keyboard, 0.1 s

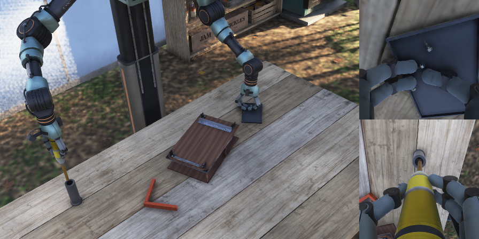R -511 981 1070, 0 100 0, -73 0 68, 24, tips 0 -22 145, 12 20 146, -12 19 146. L 229 1247 1586, -9 99 -5, 89 6 -46, 5, tips 0 12 130, 12 -10 130, -12 -11 131. Base. Camera 2012, -5 63 78, 100 8 0

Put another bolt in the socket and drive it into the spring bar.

R> x14 L> x5 thumb 0 -4 0 index 0 4 0 middle 0 4 0
